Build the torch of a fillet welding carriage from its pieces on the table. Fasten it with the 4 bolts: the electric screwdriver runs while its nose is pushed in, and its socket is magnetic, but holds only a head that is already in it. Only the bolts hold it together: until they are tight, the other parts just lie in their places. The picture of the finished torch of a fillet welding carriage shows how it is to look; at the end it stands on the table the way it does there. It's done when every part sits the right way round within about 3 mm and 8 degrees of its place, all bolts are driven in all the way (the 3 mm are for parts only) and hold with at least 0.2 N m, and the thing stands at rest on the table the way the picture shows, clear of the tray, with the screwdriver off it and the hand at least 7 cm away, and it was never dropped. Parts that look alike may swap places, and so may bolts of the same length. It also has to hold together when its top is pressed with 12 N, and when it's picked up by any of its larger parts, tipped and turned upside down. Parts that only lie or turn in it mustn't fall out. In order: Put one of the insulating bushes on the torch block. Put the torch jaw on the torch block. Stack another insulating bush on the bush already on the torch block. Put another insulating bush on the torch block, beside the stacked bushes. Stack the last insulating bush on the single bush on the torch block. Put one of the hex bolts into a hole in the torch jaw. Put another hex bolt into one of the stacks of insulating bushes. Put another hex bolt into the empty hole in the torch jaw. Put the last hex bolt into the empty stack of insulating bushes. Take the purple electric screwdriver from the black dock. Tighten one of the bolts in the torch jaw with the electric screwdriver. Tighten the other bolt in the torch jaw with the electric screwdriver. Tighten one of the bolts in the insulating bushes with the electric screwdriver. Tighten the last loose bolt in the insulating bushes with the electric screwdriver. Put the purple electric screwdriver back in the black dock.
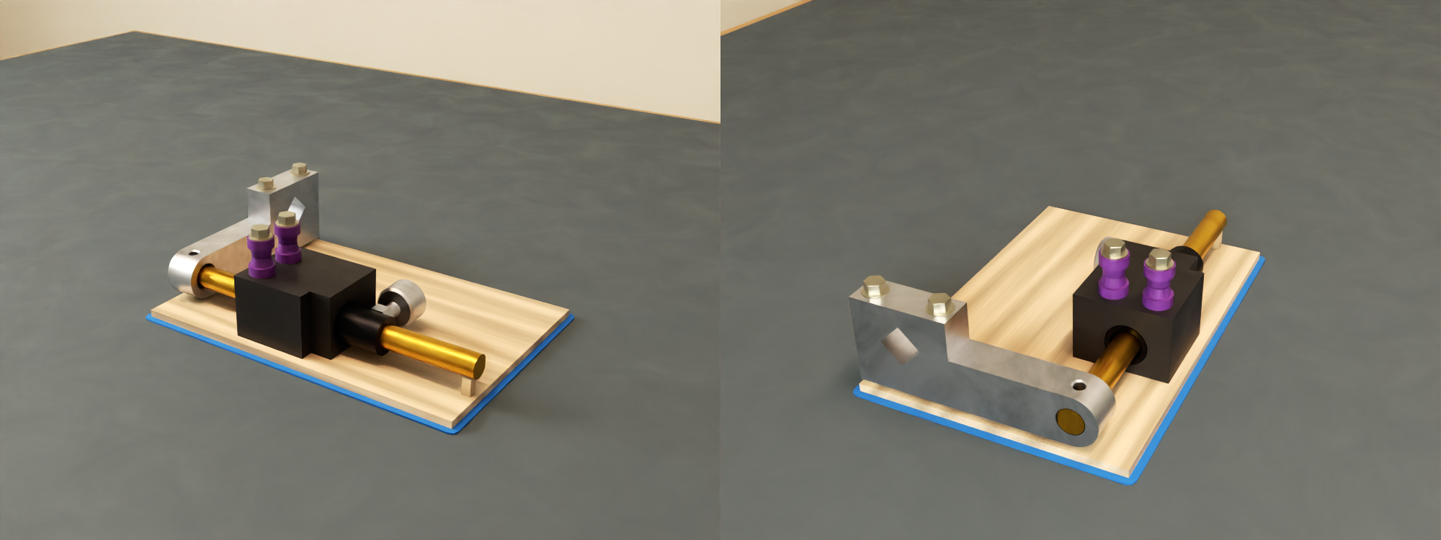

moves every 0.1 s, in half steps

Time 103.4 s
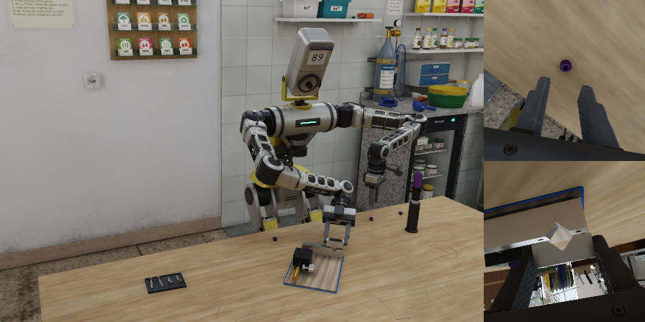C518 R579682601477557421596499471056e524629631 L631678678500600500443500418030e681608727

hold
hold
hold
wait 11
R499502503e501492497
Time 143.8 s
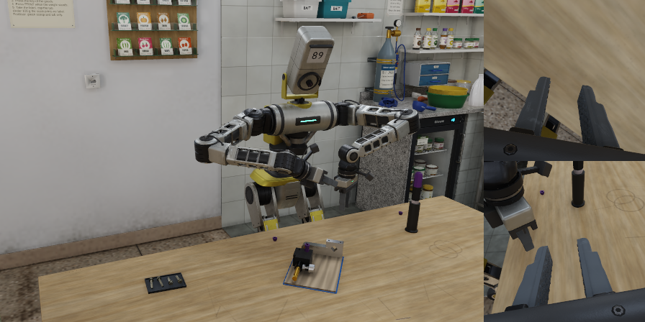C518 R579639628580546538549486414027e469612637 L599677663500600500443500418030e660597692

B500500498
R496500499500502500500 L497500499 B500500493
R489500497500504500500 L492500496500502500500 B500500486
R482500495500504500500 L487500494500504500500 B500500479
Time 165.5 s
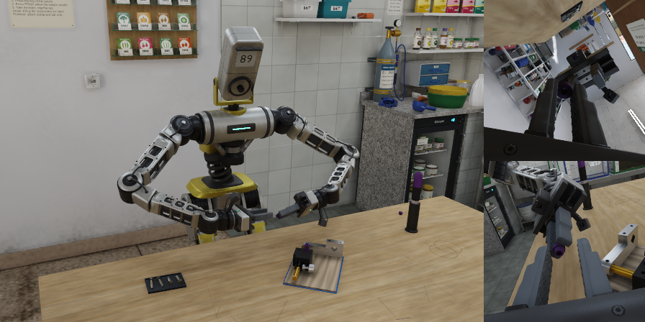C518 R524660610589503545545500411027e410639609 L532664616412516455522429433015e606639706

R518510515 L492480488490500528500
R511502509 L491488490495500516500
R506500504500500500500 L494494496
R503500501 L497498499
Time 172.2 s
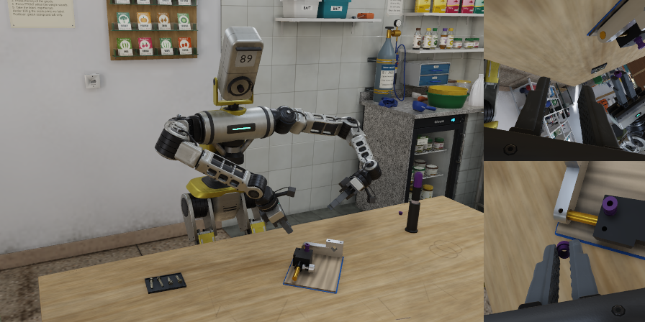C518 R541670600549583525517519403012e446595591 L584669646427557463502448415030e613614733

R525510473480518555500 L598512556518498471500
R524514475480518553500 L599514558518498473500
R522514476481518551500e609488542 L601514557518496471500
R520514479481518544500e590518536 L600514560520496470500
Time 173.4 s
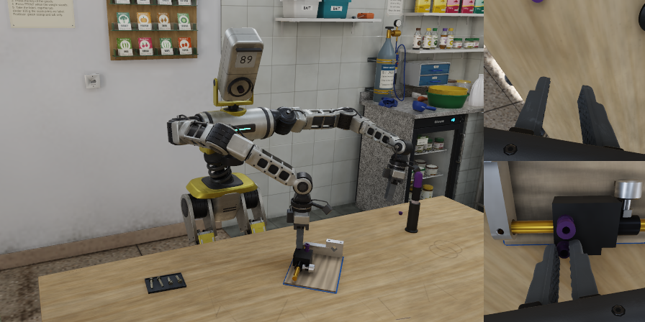C518 R548681593500600500492500400012e484594604 L649676686484598492490490401030e611606742

L586510552514496472500
L573508541511496477500
L552504529507498483500
L533502517505498490500
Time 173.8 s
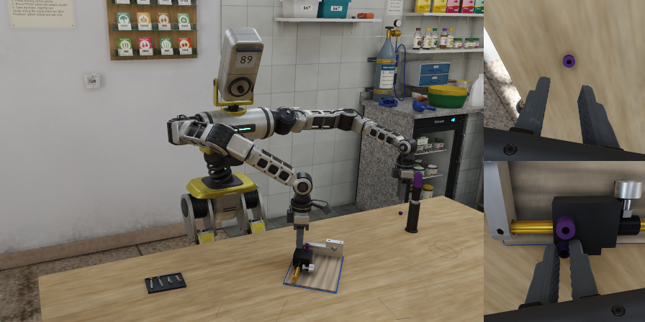C518 R548681593500600500492500400012e484594604 L663678694498600499492498400030e611606741

L515502508
L504502501501500497500
hold
hold
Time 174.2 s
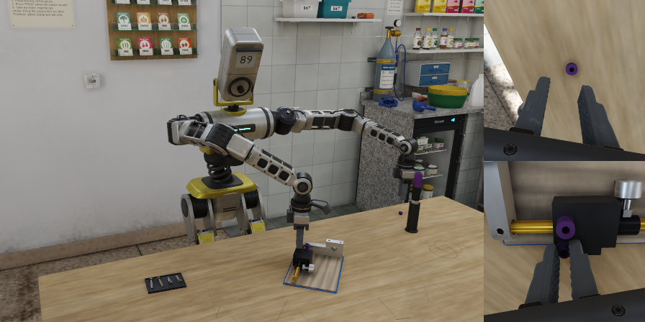C518 R548681593500600500492500400012e484594604 L665678695500600500492500400030e611607741

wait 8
R500502500
R499506498
R501508497
hold
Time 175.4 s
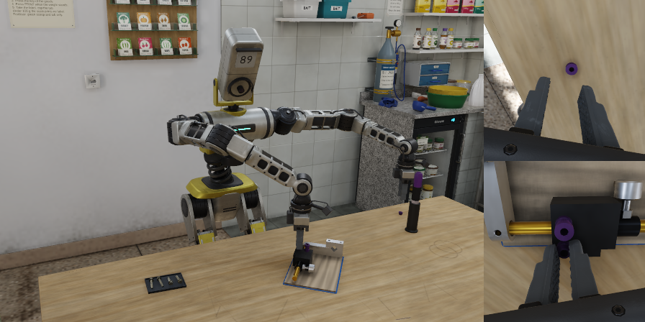C518 R548682592500600500492500400012e484594604 L665678695500600500492500400030e611607741

R500502500
hold
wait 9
R500502500500500500515
R500502500500500500512
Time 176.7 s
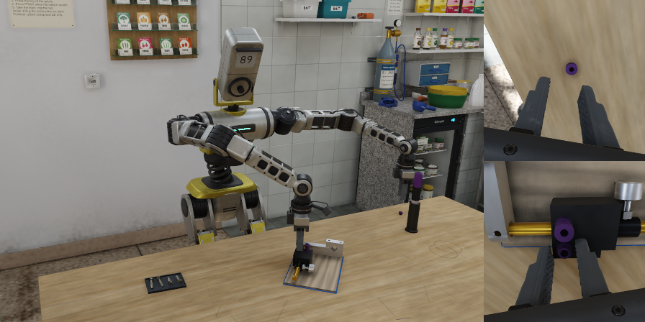C518 R548682592500600500492500400024e484594604 L665678695500600500492500400030e611607741

hold
hold
hold
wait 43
R500496500 L499504498
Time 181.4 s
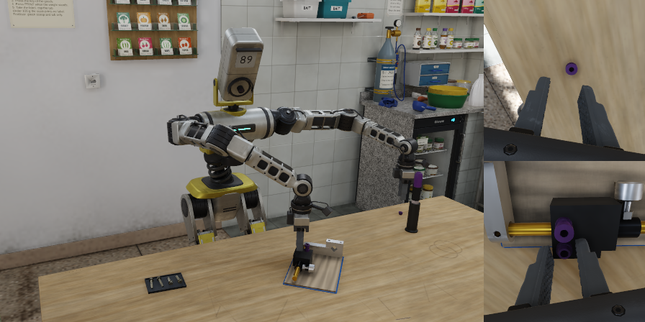C518 R548682592500600500492500400024e484595604 L665678695500600500492500400030e611607741

R500490500 L500514494
R497480499 L500526494
R495470497500502500500 L502534493
R483466493500506500494 L502538493e505508484
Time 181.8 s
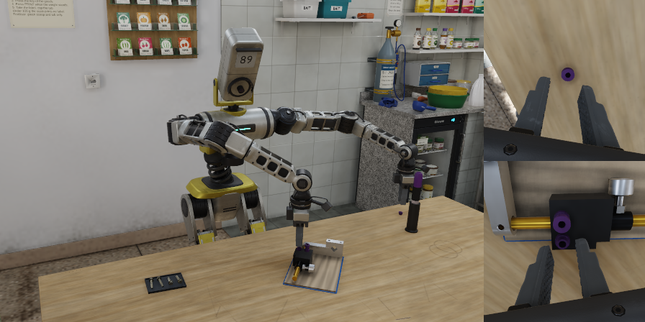C518 R547677592500600499491499400024e483592603 L665684693500600500492500400030e612609739

R467470488500512500500 L502538493
R446480478500518500500 L501528496
R425494472500524500500e430486466 L497520499
R411500466500530500500 L498508501
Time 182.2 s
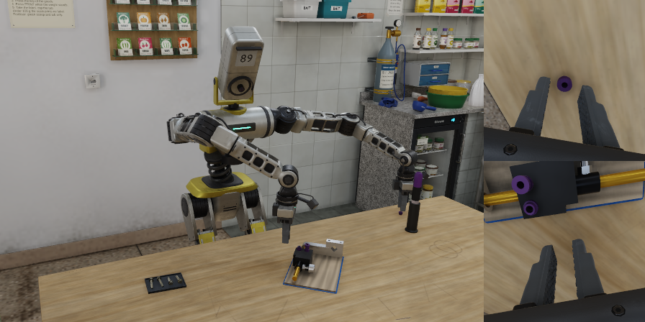C518 R533674587500600499475499403018e472586598 L665690692500600500492500400030e613610736

R403504462502532499500e408502469
R403504462501532502500e405510472
R401504463501534502500e405512479 L502498499
R401506461500534500500e407510486
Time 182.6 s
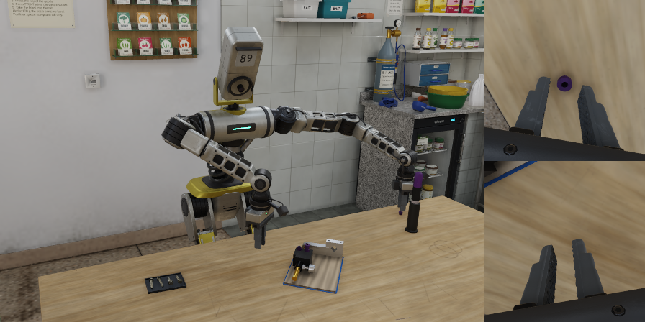C518 R512675578500600500452500412018e451586592 L665690692500600500492500400030e613610736

R401510463500532500500e407520493
R403508462501532502500
R401506463501534502500
R401502461500532500500e411518510
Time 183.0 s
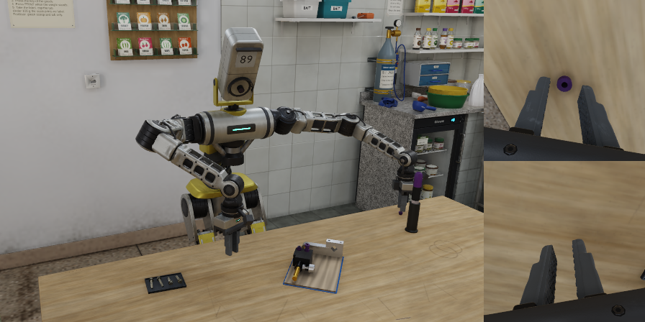C518 R490676570500600500431500427018e432589592 L665690692500600500492500400030e613611736

R400502459500532500500
R398506460500534500500
R398506460501534502500e430518523
R406506464501530502500e436528523
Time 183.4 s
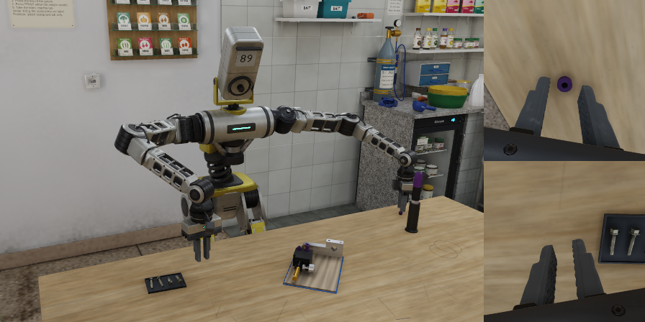C518 R468677561500600500415500447018e414593596 L665690692500600500492500400030e613610736

R418506468500526500500
R439506476500520500500
R461504483500514500500
R478500490500508500500
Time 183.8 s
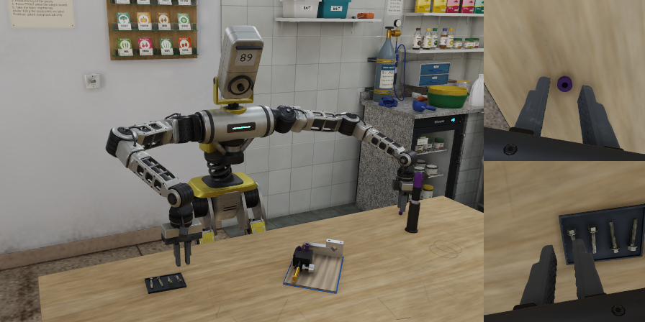C518 R456678557500600500409500459018e405597600 L665690692500600500492500400030e613610736

hold
R499500498
hold
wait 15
L500502500
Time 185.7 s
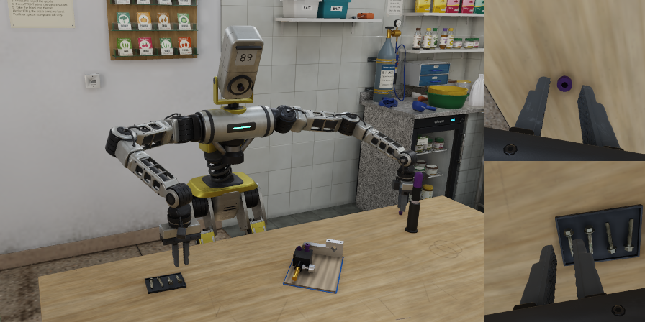C518 R456678556500600500409500459018e405597600 L665690692500600500492500400030e613610736

L498510501
L498518501
L498520501
L500518500
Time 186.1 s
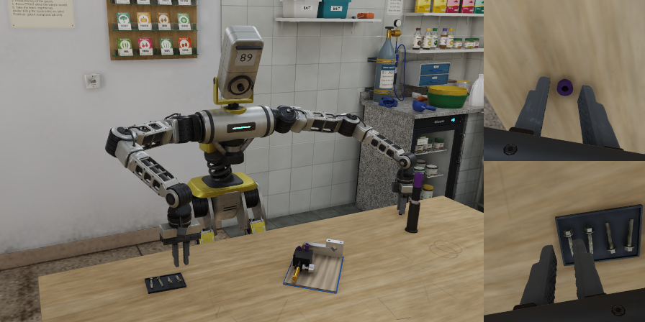C518 R456678556500600500409500459018e405597600 L664693692500600500492500400030e613611735

L500510500
L500504500
hold
L501500502500500500470
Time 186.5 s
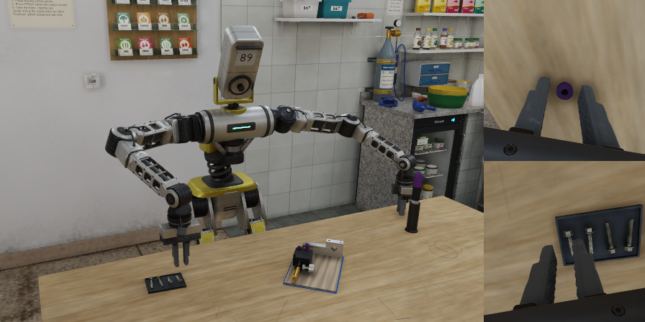C518 R456678556500600500409500459018e405597600 L664694692500600500492500400030e613612734

hold
hold
hold
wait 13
L500496500
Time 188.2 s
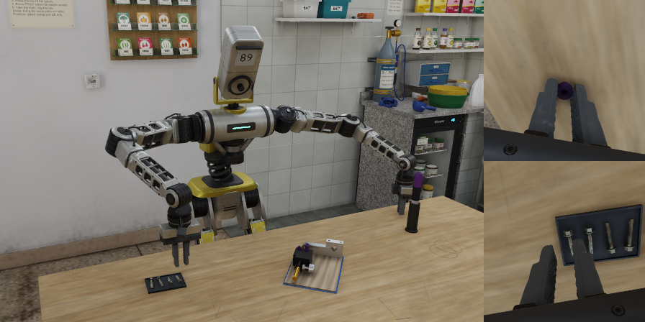C518 R456678556500600500409500459018e405597600 L665694693500600500492500400015e613612734

L500490500
L497482497
L491474490
L476470478
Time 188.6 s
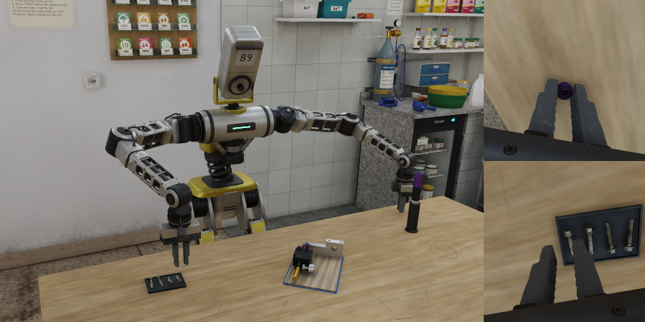C518 R456678556500600500409500459018e405597600 L664691692500600500492500400015e613610736

L463470464
L448474452
L431482438
L421488431
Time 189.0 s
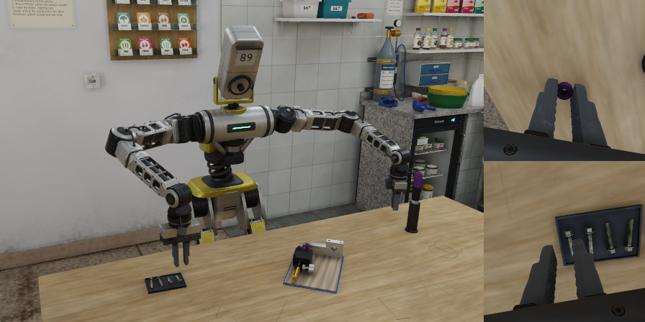C518 R456678556500600500409500459018e405597600 L652685681501600500492500400015e612608737

L419492432
L419492432
L419490432
L421488431
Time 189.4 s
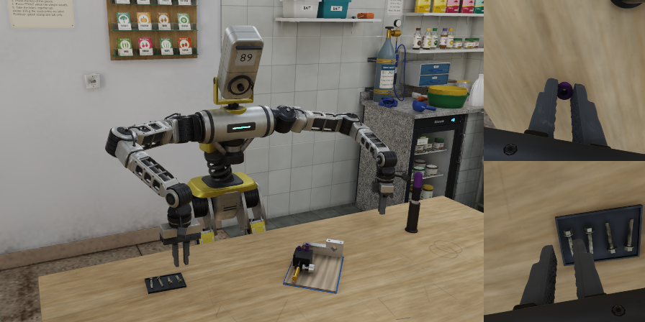C518 R456678556500600500409500459018e405597600 L634683666501600500492500400015e613611733

L422488431
L424490430
L422490429
L422490429e502520436
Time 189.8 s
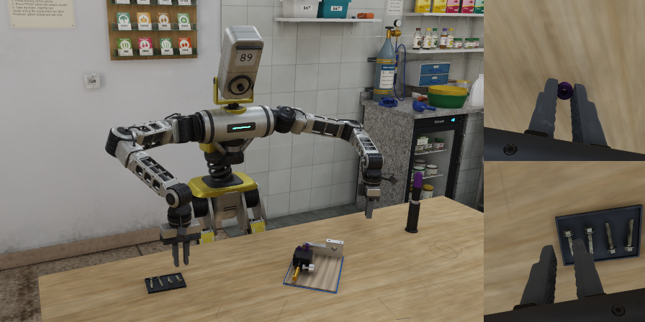C518 R456678556500600500409500459018e405597600 L617680651500600500492500400015e614616722

L423492433
L424490435
L419490434
L417488435
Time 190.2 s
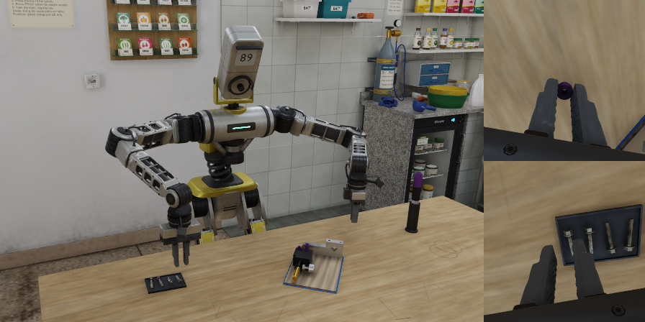C518 R456678556500600500409500459018e405597600 L600678636500600500492500400015e613620707

L419488434
L419490432
L418492430
L418492430
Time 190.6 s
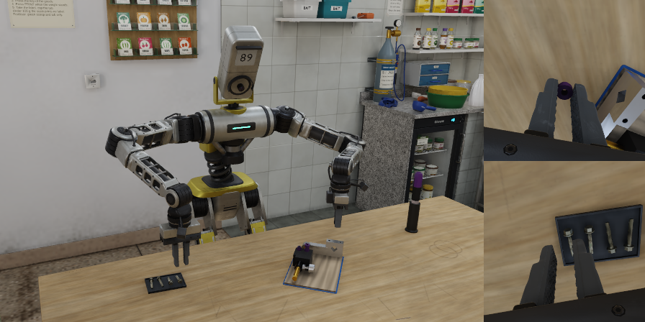C518 R456678556500600500409500459018e405597600 L582676621500600500492500400015e607624688

L419490432
L421488431
L423488433
L424490435
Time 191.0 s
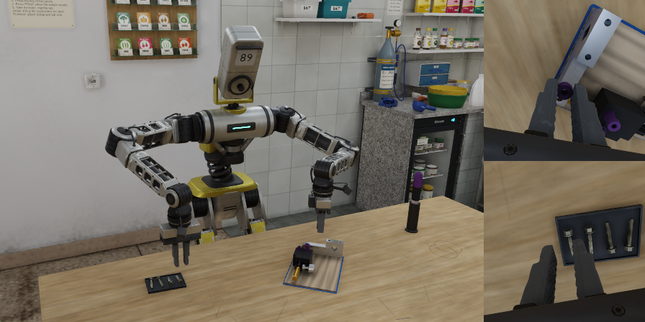C518 R456678556500600500409500459018e405597600 L565674606500600501492501400015e597625670

L425492438
L432500447
L446508457
L465516471
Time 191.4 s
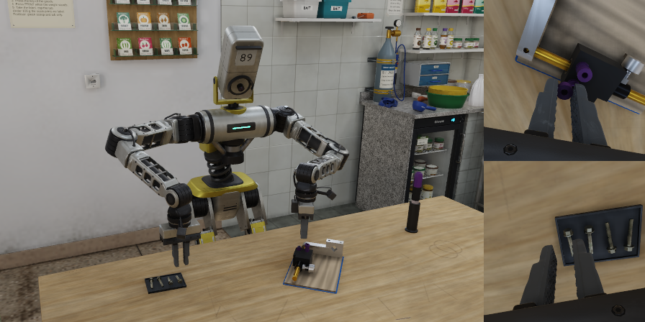C518 R456678556500600500409500459018e405597600 L550674594500600501492501400015e584624657

L482522485
L494524496
L499518498
L500510500
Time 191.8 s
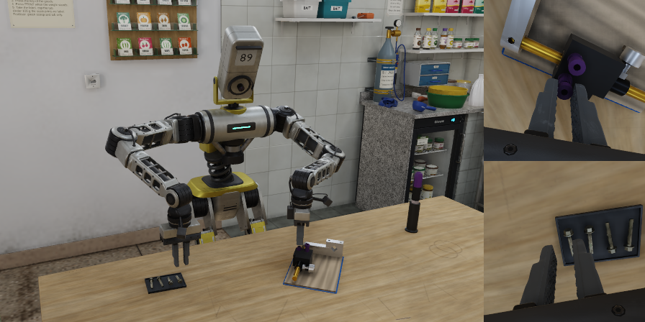C518 R456678556500600500409500459018e405597600 L548678592500600500492500400015e581625656

L500504500
hold
hold
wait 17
L500500500502500499500
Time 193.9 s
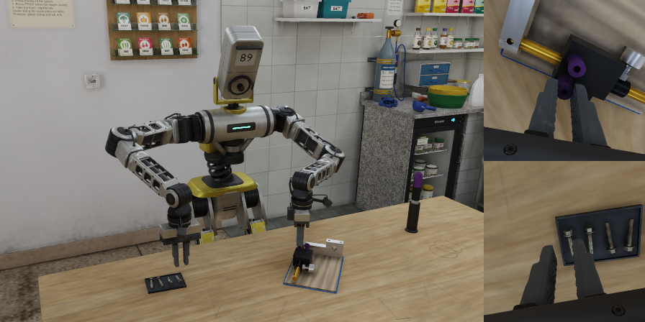C518 R456678556500600500409500459018e405597600 L548679592500600500492500400015e581625656

L500502500
L498504501
L498506501
L500506500
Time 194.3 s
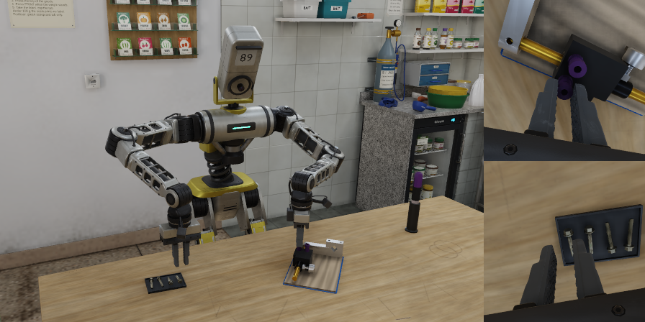C518 R456678556500600500409500459018e405597600 L548680592500600501492501400015e580626656

hold
hold
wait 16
L500502500502500499514
L500502500502500499509
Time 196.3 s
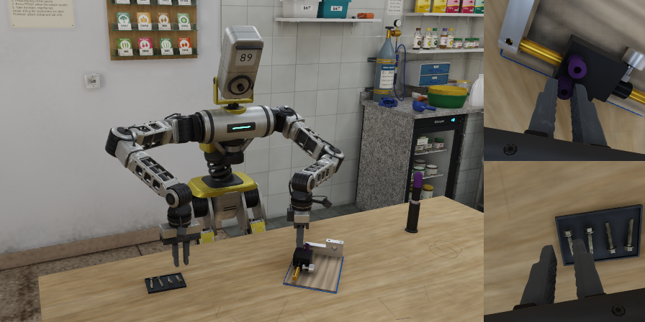C518 R456678556500600500409500459018e405597600 L548680592500600501492501400015e580626656

L499500498
hold
hold
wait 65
R499508498 L500494500
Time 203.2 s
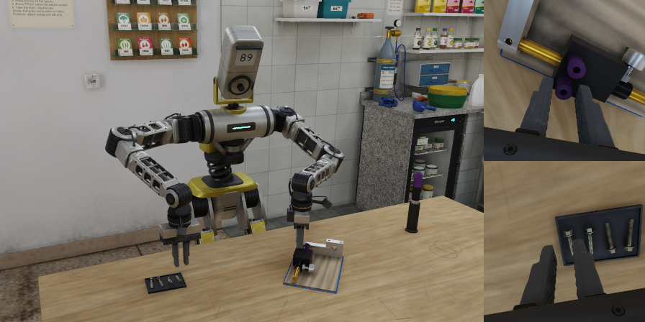C518 R456678556500600500409500459018e405597600 L548680592501600502492502400024e580626655

R499518496500502500500 L500488500
R499528496 L503476501
R498536494 L506466504500500500522
R499536496 L519462513
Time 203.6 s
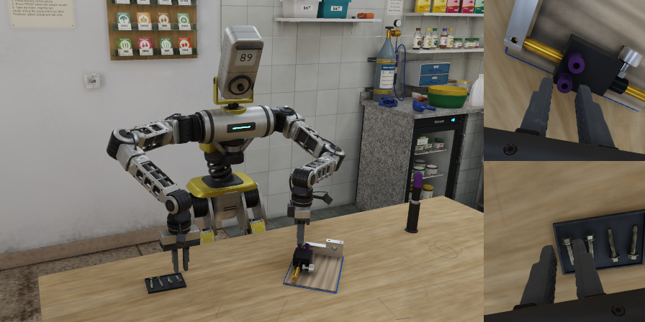C518 R455684555500600500408500460018e407599599 L548675592501600502492502400029e581623656

R499530498 L533464523
R499522498 L550468536
R499514498 L564474548
L575478555
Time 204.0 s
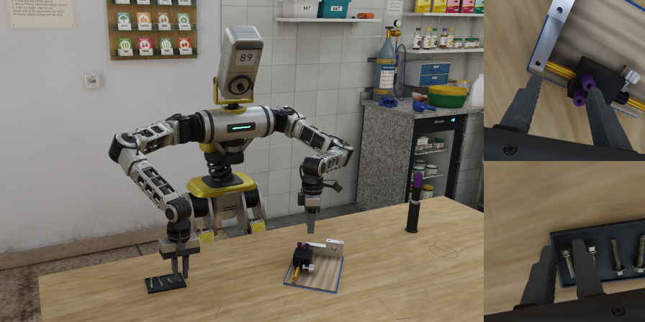C518 R455689555500600500408500460018e408601599 L559668600501600501492501400046e592621663

R500502500 L578478559
L581480560
L581482562
L581482562
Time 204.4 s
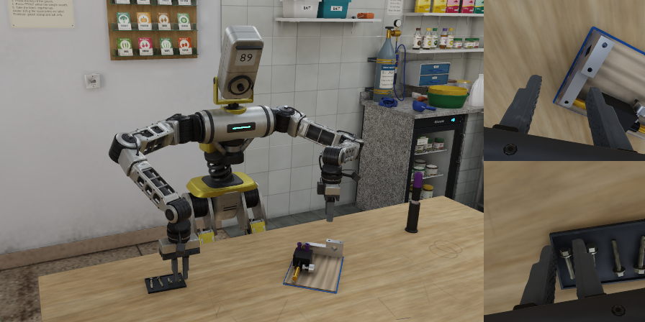C518 R455689555500600500408500460018e408601598 L576663613501600501492501400046e604619678

L579478562
L579478560
L579478560
L579480560
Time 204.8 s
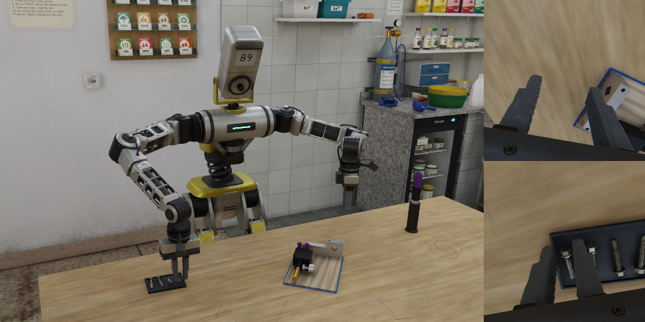C518 R455689555500600500408500460018e408601598 L594658627501600501492501400046e612615695

L581480560
L573482554
L562484547
L547488535
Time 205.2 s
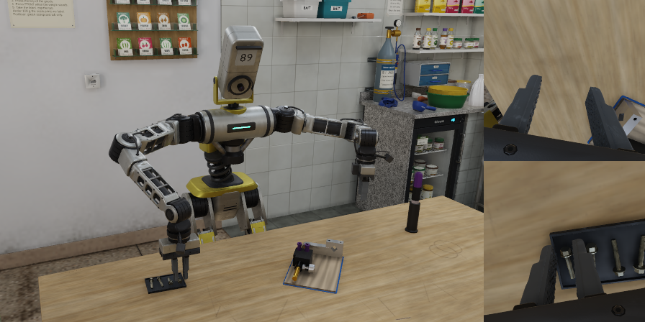C518 R455689555500600500408500460018e408601598 L609654639500600501492501400046e615611709

L531492524
L514496512
L506498504
hold
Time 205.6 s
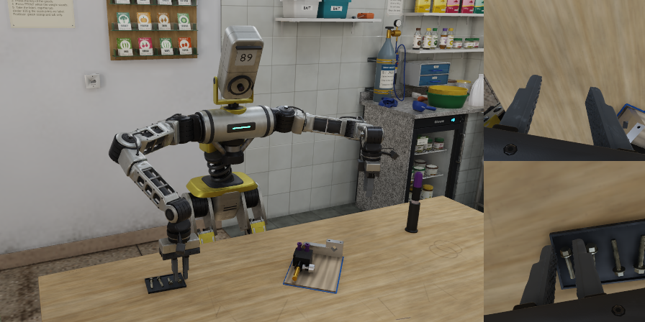C518 R455689555500600500408500460018e408601598 L614653642500600502492502400046e616610712

hold
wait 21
R500502500
R500506500
R500512500
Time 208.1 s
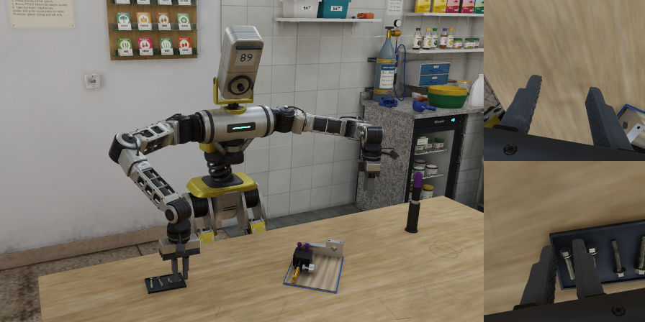C518 R455690555500600500408500460018e408601598 L614653642501600502492502400046e616610712

R502516499
R502518499
R501514502
R500508500
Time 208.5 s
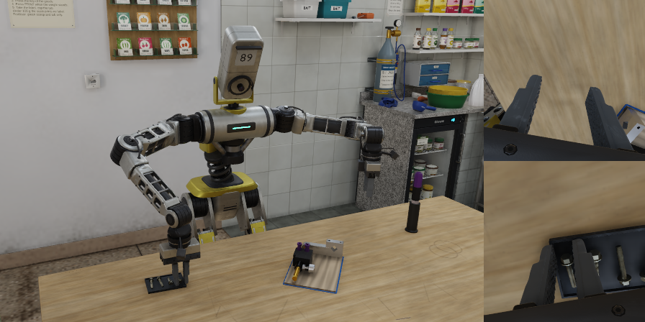C518 R455693555500600500408500460018e409603598 L614653642501600502492502400046e616610712

hold
hold
R501500502500500500482
hold
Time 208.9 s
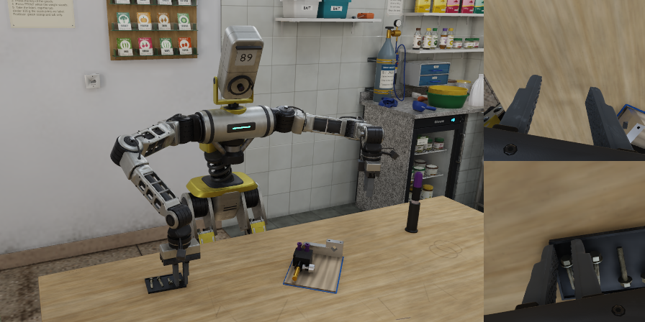C518 R455694555500600500408500460016e410603598 L614653642501600502492502400046e616610712

R500500500
hold
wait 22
R500496500
R500490500
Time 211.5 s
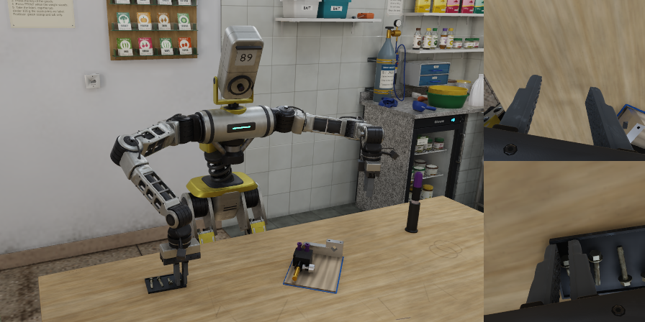C518 R455694555500600500408500460011e409603598 L614653642501600502492502400046e616610712

R503480501499500498500
R509472503500498494500
R525466511501496485500
R544464517503492472500
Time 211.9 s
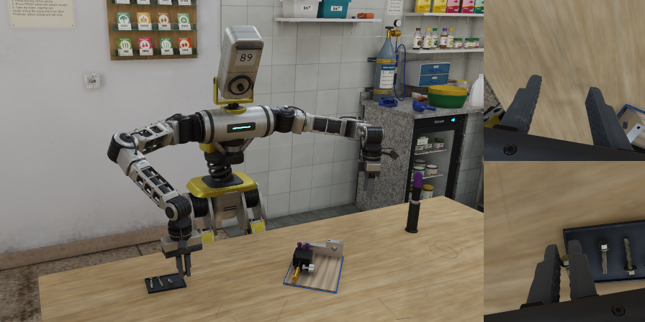C518 R459687556509600500410508458011e407601599 L614653642501600502492502400046e616610712

R563464524503490457500
R577466529503486446500
R587466533501484439500
R591464533498486437500
